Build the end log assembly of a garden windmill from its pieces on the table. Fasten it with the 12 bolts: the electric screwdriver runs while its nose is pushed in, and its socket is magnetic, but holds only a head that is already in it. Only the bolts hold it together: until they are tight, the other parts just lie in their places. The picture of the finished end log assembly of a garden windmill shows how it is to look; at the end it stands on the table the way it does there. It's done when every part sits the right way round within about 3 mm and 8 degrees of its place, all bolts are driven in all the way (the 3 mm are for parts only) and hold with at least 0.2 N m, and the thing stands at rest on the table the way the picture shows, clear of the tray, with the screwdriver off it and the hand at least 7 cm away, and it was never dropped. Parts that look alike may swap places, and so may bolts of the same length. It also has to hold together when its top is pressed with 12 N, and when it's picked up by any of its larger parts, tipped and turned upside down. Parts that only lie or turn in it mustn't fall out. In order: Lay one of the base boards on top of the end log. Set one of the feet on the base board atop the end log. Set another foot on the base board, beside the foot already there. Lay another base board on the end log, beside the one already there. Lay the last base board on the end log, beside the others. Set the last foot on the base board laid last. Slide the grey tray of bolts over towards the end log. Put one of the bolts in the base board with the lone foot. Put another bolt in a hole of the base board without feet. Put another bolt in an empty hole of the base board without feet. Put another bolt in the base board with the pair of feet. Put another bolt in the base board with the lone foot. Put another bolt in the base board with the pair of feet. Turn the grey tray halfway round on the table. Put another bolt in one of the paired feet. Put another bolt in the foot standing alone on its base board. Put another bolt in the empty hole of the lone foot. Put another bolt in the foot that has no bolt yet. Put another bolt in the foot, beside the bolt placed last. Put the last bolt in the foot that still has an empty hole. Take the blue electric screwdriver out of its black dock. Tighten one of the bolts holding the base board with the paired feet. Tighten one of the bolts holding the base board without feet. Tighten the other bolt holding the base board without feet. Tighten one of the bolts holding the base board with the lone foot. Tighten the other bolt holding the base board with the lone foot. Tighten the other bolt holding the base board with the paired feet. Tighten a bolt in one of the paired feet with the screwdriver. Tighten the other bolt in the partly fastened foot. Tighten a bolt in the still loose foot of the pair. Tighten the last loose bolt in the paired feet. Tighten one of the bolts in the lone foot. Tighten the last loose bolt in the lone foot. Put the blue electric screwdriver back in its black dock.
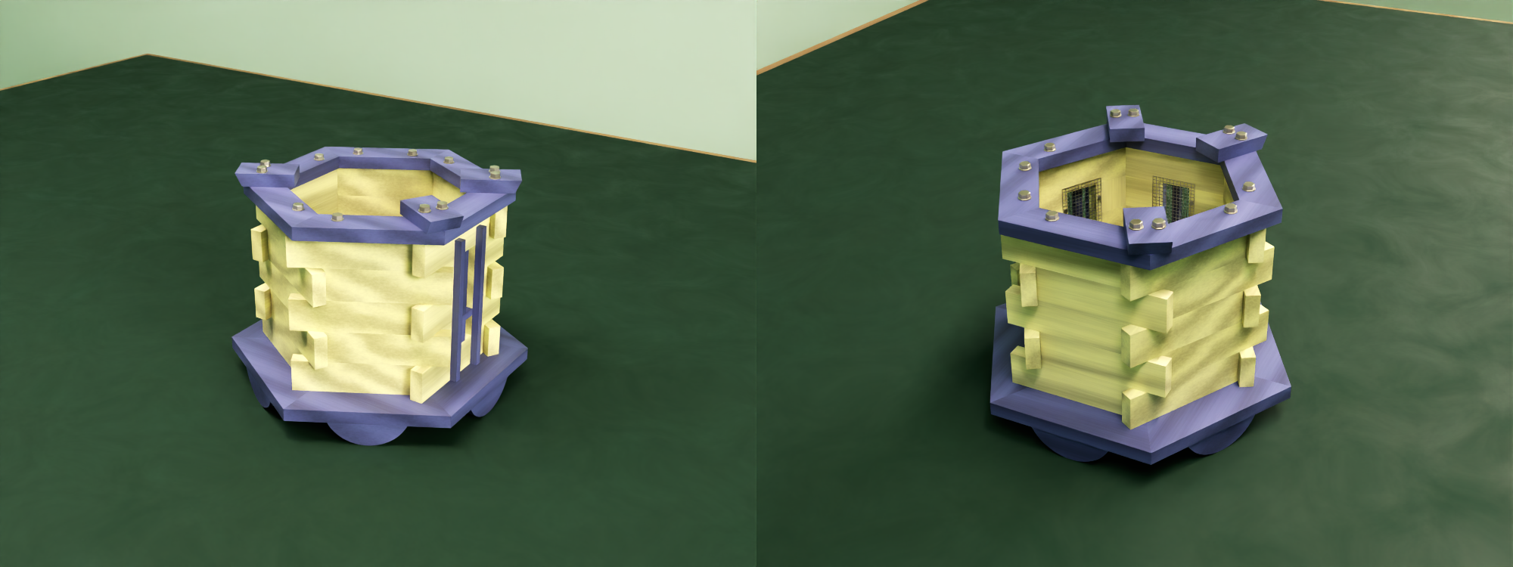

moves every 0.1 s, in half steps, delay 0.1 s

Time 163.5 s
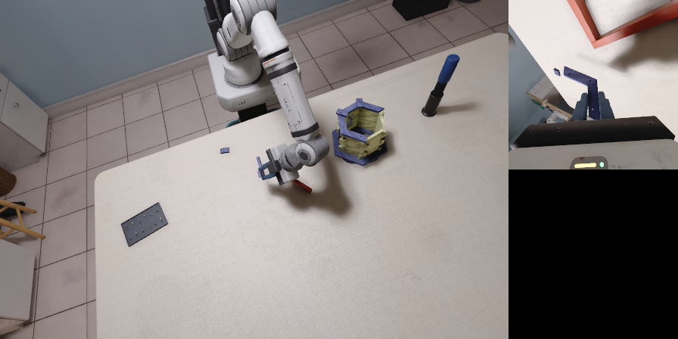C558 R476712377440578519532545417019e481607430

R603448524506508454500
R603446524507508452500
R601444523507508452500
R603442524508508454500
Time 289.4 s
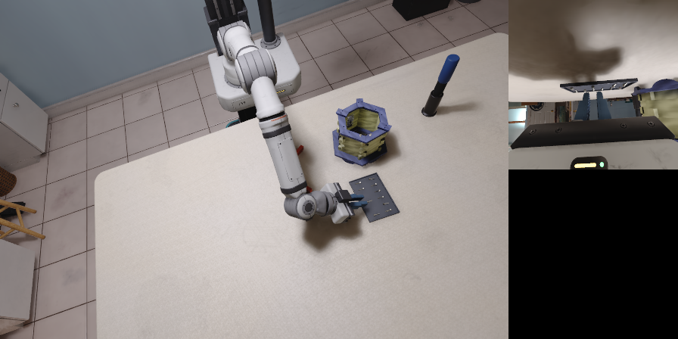C558 R546729348580555524472499596012e478640406

hold
hold
hold
hold
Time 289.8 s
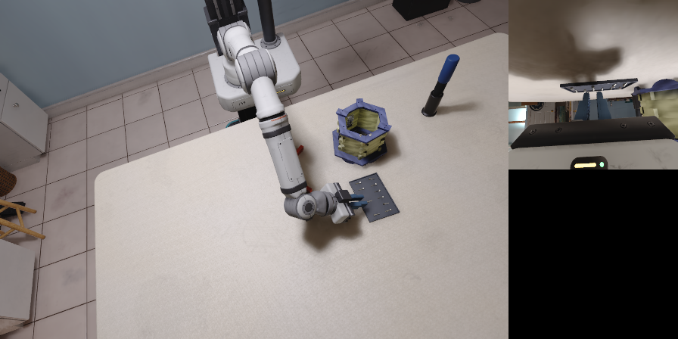C558 R546729348580555524472499596012e478640406

hold
hold
hold
hold
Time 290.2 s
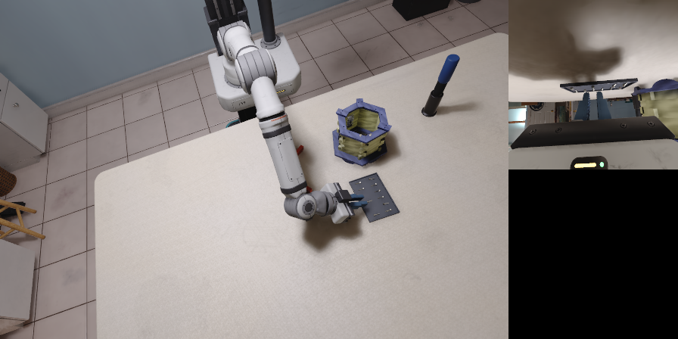C558 R546729348580555524472499596012e478640406

hold
hold
R500500500
R505502503500498500500
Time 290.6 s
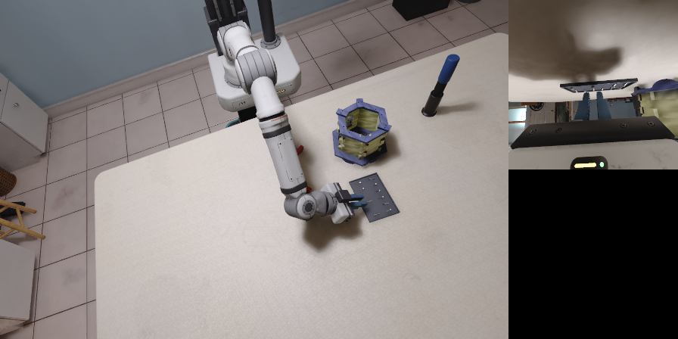C558 R546729348580555524472499596012e478640406

R511506505500496500500
R517510506500494500500
R521512507500492500500
R521512507500492500500
